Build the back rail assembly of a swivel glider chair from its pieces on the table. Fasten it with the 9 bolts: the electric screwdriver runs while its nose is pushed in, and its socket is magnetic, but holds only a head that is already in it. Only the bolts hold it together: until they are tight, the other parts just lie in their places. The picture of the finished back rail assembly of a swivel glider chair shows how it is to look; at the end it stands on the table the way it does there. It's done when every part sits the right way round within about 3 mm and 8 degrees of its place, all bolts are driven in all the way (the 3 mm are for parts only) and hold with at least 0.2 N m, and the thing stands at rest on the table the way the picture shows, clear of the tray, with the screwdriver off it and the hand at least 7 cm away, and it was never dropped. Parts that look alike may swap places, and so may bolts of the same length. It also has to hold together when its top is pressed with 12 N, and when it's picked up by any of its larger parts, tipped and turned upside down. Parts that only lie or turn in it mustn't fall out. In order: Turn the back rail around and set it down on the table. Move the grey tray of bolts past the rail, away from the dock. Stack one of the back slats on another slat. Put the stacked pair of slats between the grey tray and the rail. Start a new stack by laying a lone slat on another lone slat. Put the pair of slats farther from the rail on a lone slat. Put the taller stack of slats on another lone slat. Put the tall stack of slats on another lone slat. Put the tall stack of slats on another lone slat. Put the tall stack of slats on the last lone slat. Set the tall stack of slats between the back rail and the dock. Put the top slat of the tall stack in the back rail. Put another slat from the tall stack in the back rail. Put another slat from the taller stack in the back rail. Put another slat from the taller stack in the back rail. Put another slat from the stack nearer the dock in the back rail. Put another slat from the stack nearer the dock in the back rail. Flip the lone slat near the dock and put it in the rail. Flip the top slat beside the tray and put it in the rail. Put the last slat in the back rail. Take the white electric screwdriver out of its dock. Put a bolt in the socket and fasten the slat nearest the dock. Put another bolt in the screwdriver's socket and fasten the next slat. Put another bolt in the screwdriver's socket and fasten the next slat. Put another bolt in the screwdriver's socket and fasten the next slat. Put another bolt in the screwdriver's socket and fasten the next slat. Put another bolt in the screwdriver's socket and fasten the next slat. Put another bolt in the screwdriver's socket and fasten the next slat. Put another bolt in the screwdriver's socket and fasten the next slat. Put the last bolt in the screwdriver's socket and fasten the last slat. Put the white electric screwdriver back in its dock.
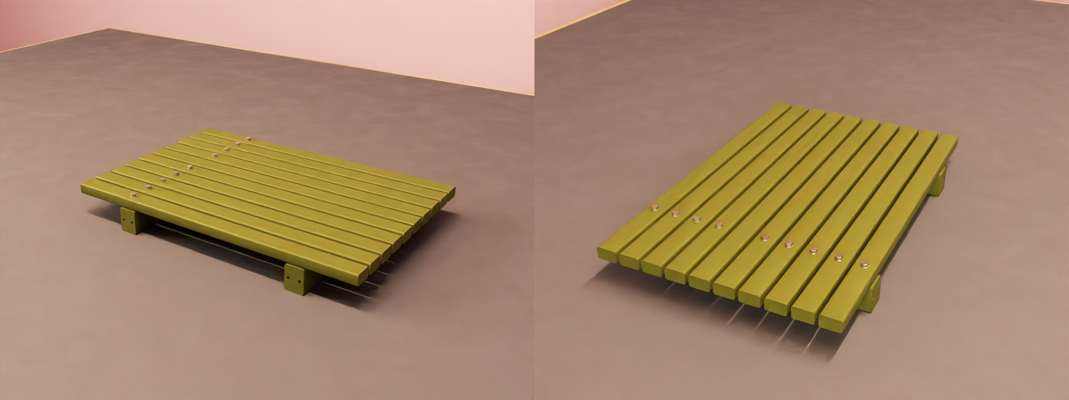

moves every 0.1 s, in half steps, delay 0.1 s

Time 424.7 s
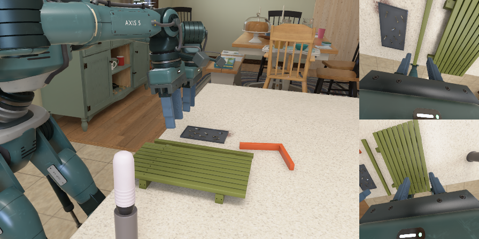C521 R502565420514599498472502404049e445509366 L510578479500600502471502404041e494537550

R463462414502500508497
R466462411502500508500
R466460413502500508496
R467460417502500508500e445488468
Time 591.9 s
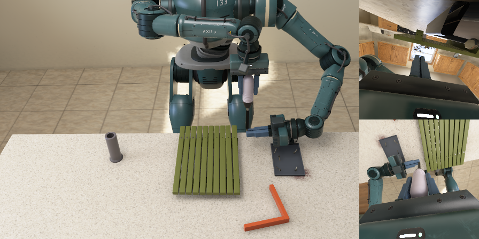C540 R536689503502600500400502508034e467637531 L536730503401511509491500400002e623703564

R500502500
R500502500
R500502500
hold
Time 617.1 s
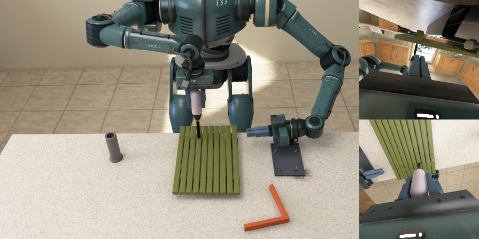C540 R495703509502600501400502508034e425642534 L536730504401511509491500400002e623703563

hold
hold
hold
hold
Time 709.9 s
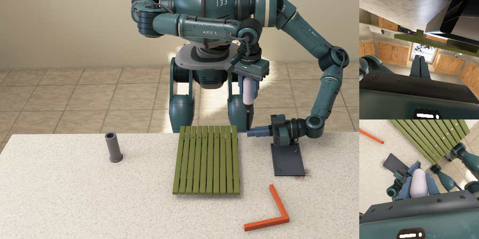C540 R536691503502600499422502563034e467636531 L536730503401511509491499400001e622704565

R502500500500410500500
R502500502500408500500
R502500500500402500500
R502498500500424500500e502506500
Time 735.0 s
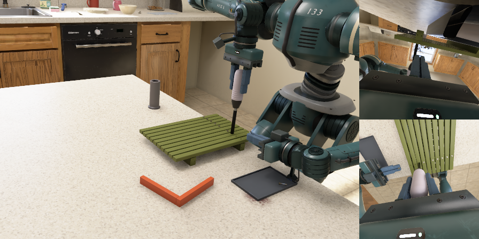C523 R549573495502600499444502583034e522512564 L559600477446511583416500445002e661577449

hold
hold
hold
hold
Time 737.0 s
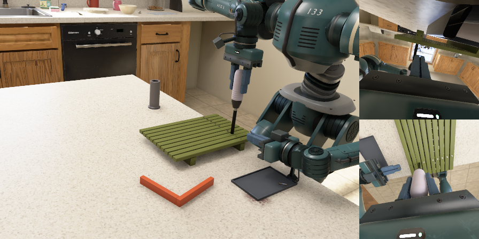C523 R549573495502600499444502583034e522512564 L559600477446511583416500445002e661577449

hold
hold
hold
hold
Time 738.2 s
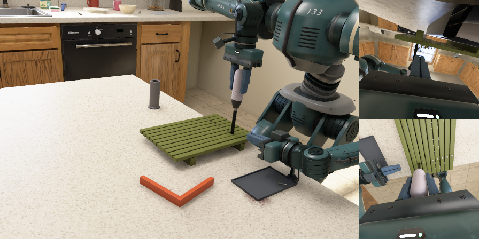C523 R549573495502600499444502583034e522512564 L559600477446511583416500445002e661577449

hold
hold
hold
hold
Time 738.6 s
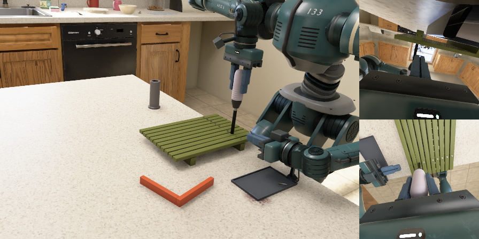C523 R549573495502600499444502583034e522512564 L559600477446511583416500445002e661577449

hold
R500504500
R500492500
R500472500e503480503
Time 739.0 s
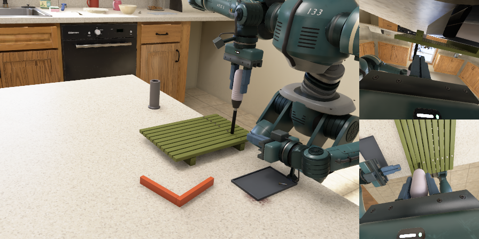C523 R549573495502600499444502583034e522512564 L559600477446511583416500445002e661577449

R503446497
R508430484
R520440460
R530454442
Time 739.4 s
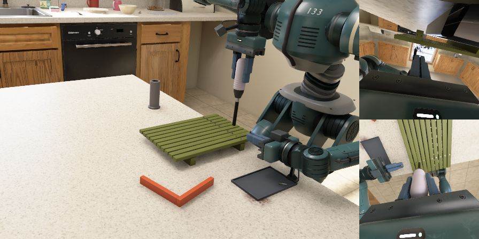C523 R550565494502600499444502583034e524507563 L559600477446511583416500445002e661577449

R532468438
R525480451e543490457
R511492473
R503498490
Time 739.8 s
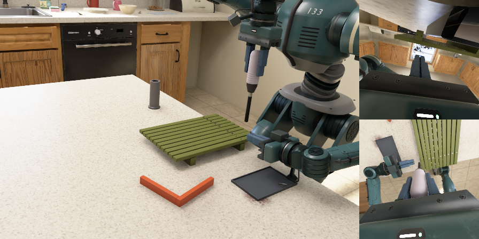C523 R556556482502600499444501583034e534505552 L559600477446511583416500445002e661577449

R500502497
R500502500
R500502500
hold
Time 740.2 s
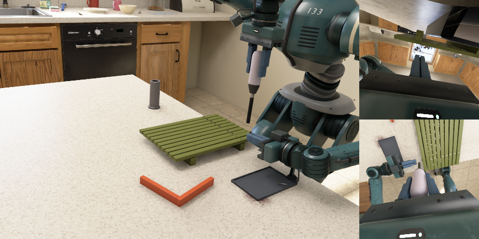C523 R557556480502600499444502583034e535505551 L559600477446511583416500445002e661577449

R500500500
hold
hold
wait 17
R505502494
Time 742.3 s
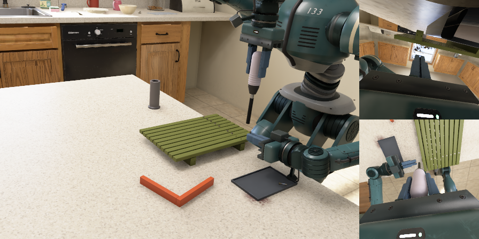C523 R557556480502600499444502583034e535505551 L559600477446511583416500445002e661577449

R509506486
R510508485
R509510486
R506510489
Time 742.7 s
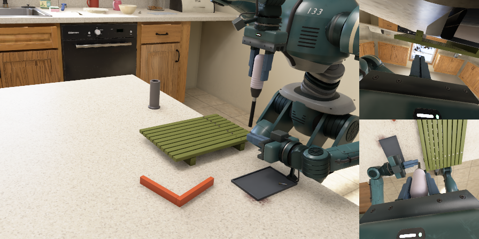C523 R558558477502600499444502583034e537506549 L559600477446511583416500445002e661577449

R502508494
R500506500
R502504501
R500502500
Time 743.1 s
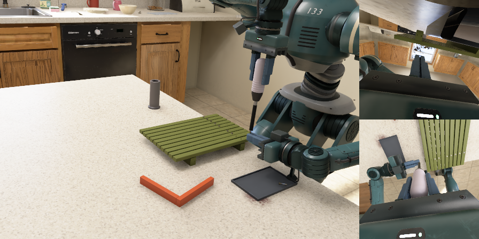C523 R559560476502600499444502583034e538507548 L559600477446511583416500445002e661577449

R500502500
hold
R498500499
R498500499500486500500
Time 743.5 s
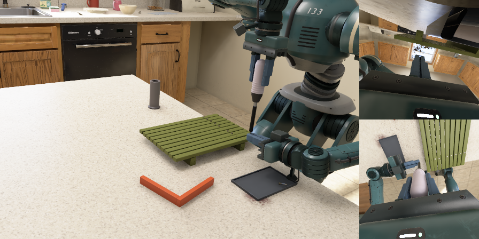C523 R559561476502600499444502583034e538508548 L559600477446511583416500445002e661577449

R500500500500470500500
R503498500500466500500
R503498500500464500500
R503498500500464500500
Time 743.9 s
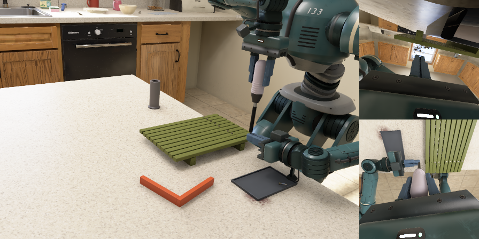C523 R559561476502600499428502569034e538509548 L559600477446511583416500445002e661577449

R502498501500464500500e499498502
R499498502500464500500
R496498502500464500500
R497498500500464500500
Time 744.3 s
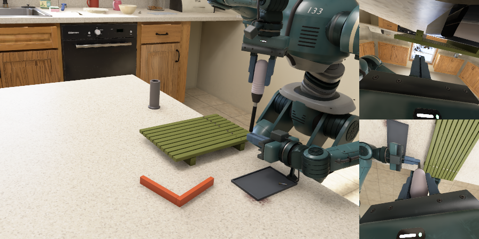C523 R559561476502600500412502547034e537509548 L559600477446511583416500445002e661576449

R501498498500470500500
R501498498500514500500
R500498500500564500500e503490503
R500498500500586500500
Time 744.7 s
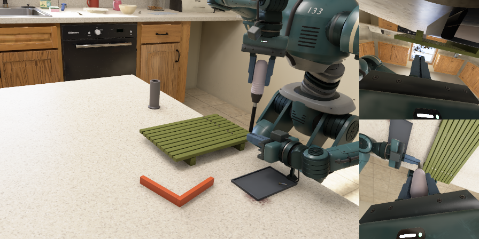C523 R559561475502600500411502546034e537510547 L559600477446511583416500445002e661576449

R502498501500588500500
R502498501500590500500e503486503
R500498500500590500500
R500498500500590500500
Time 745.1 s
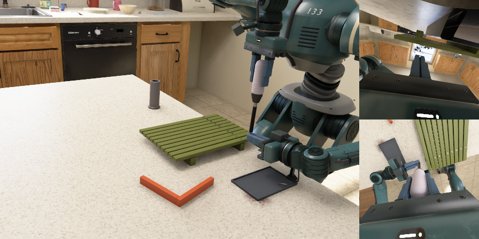C523 R559561476502600499453502588034e538508548 L559600477446511583416500445002e661577449

R500498503500584500500e503488503
R499498502500520500500
R500498500500448500500
R501500498500416500500
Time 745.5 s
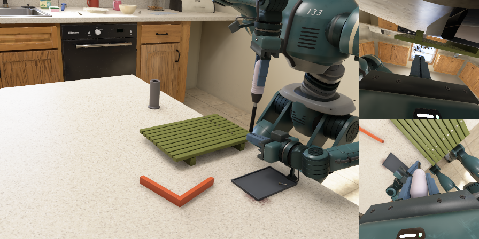C523 R559561476501600498491502600034e538506548 L559600477446511583416500445002e661577449

R500500500500410500500e497506500
R500500500500406500500
R500500500500408500500
R500500500500440500500
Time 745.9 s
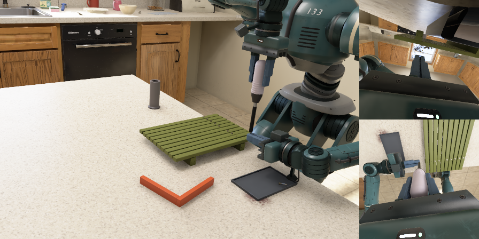C523 R559561476502600499429502571034e538508548 L559600477445511583416500445002e661577449

R500498500500476500500
hold
hold
hold
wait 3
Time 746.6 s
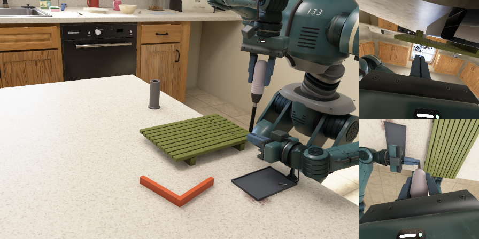C523 R559561476502600499417502556034e537510548 L559600477446511583416500445002e661577449

hold
hold
hold
hold
hold
R500496500
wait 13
R502496501500508500500
R502494501500516500500
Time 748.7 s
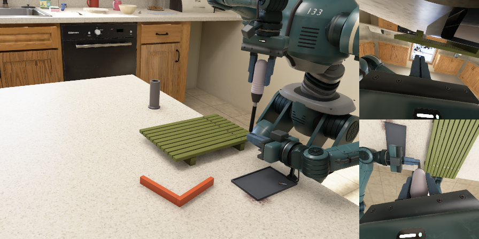C523 R559561476502600499417502556034e537510548 L559600477446511583416500445002e661577449

R500494500500534500500e503488503
R500498500500556500500
R501502498500550500500
R501502498500524500500
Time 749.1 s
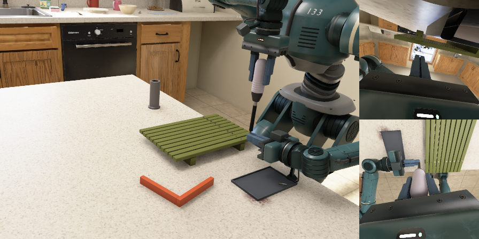C523 R559560476502600499435502576034e538508548 L559600477446511583416500445002e661577449

R500502500500508500500
hold
R499500502500488500500
R498500499500474500500
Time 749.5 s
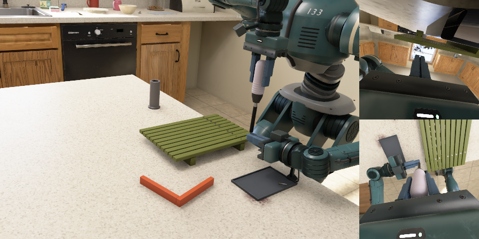C523 R559561476502600499444502583034e538508548 L559600477446511583416500445002e661577449

R501500498500466500500
R503498500500464500500
R503498503500464500500
R502500504500464500500e497498503
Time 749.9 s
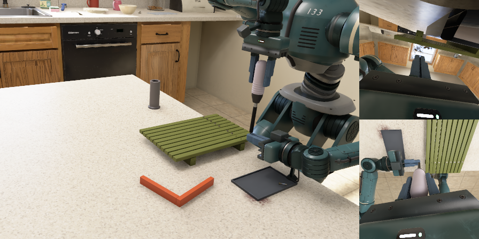C523 R559561475502600499426502568034e538509547 L559600477446511583416500445002e661577449

R500500503500464500500
R496500502500464500500
R497500500500464500500
R498500499500466500500
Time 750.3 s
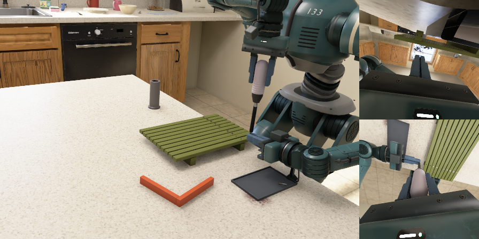C523 R559561476502600500411502545034e537510548 L559600477445511583416500445002e661577449

R501498498500502500500
R501498498500554500500e503490500
R501496498500584500500
R500496500500592500500
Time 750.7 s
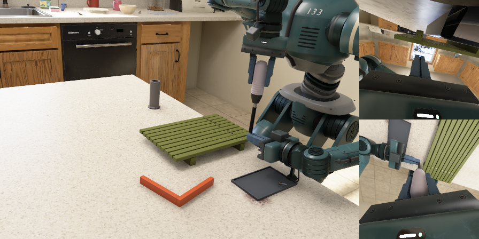C523 R559561476502600500413502549034e537510548 L559600477446510583416500445001e661577449

R500498500497590500500e502488504
R500496500497590500500
R500494500498590499500
R500496500498588499500e503484503
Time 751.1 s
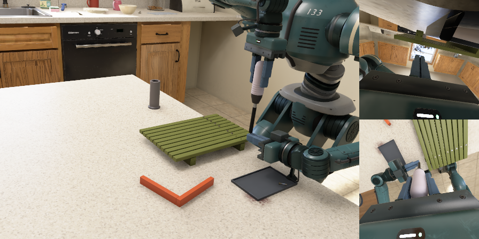C523 R559561476501600499465502594034e538508548 L559600477445510583416500445001e661577449

R500498500498536499500
R501496498500462500500
R501496498500420500500
R500498500498408499500
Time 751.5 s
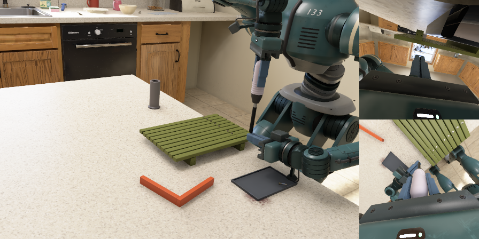C523 R559561476501600499487502599034e538507548 L559600477445510583416500445002e661577449

R500498500498404499500e494506501
R500498500500406500500
R500496500500432500500
R500496500500470500500
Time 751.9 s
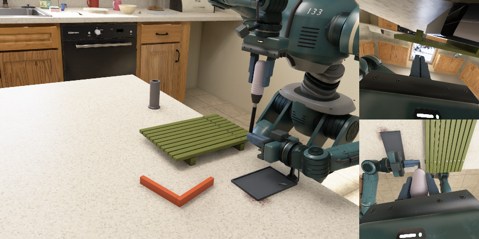C523 R559561476502600499432502573034e537509548 L559600477445511583416500445001e661577449

hold
hold
hold
hold
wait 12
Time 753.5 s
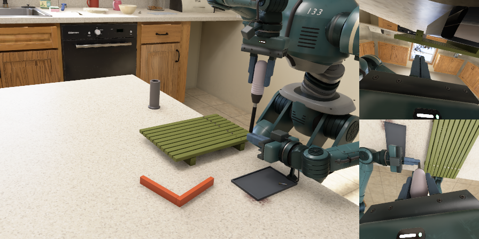C523 R559561476502600499417502556034e537510548 L559600477445511583416500445001e661577449

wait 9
R500500500 L500500500500500500514
L500500500500500500511
hold
hold
L501500498
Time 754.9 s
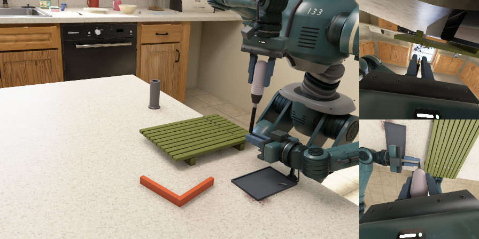C523 R559561476502600499417502556034e537510548 L559600477445511583416500445012e661577449

L509498486499500502500
R500498503 L517496475495500503500
R498498506 L520496470481504513500
R492498516500506500500 L520496470470506524500
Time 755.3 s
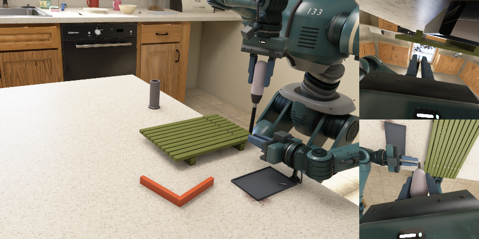C523 R559561476502600499417502556034e537510548 L561600474445511583416498445012e662576449

R478498536500524500500 L513500477459508534500
R466500555500542500500e456486551 L507502485453512539500e508486491
R465506556500548500500 L503502490452516541500
R472510544500542500500 L504500488450518539500
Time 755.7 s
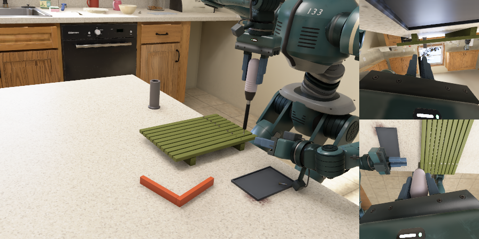C523 R554562483502600499428502570034e531508555 L565600469447523581418463457012e664573447

R484510523501526498500 L507500488450518539500
R494508508 L506502487450520539500
R500504500 L504502488450524539500
R501502498 L506500489451526538500
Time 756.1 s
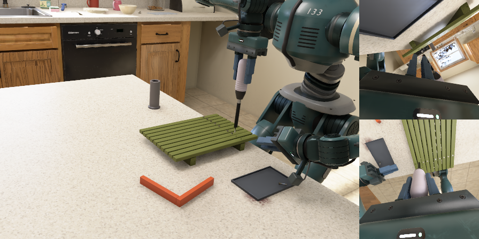C523 R550564490502600499445502583034e526508561 L566600467449538577431429489012e666571446

R500502500 L507500488454528537500
L507500488455530536500
L506500489454532535500
L506502487452534533500
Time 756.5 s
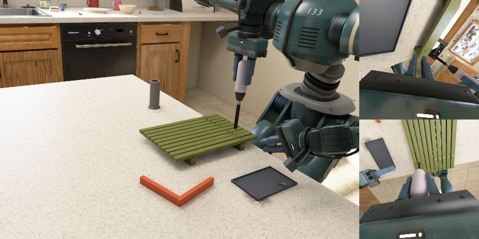C523 R550565489502600499444502583034e526509560 L568601464452551572456415531012e666569445

L506502487455536533500e499486492
L506502487456538531500
L507500488456540531500
L507500488458542530500
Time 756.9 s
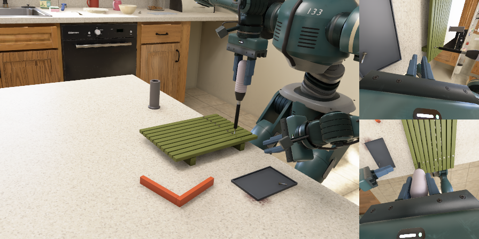C523 R550565489502600499444502583034e526509560 L570602461456563564491426567012e666567443

L507500488457542527500
L506500487459544526500
L507500488459546526500
L506500487460548524500
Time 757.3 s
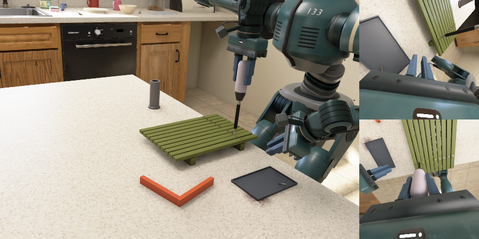C523 R550565490502600499444502583034e526509560 L571603458461574555529453583012e665565442

L506498487462550521500
L506498487462550521500
L509500486464552519500
R503498500 L509500486465554518500
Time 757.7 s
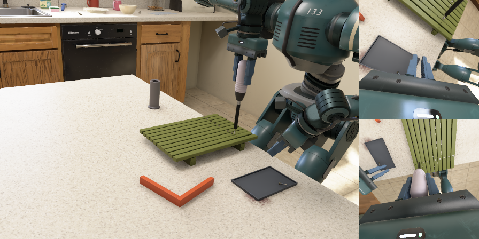C523 R550565489502600499444502583034e526509560 L572602454466582545566486574012e663563441

L507500485466554516500
R500498500 L507500485466556513500
L506498487467556512500
L506498487468558510500
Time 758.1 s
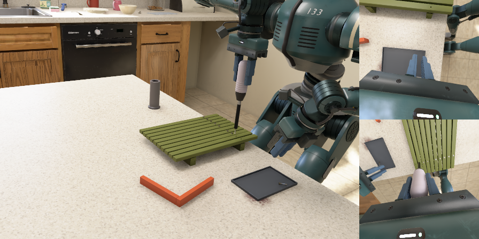C523 R550565489502600499444502583034e526509560 L574602450473590535591512540012e661562440

L507498485471560507500
L507498485472560506500
L507498485472560506500
L509498486473560504500
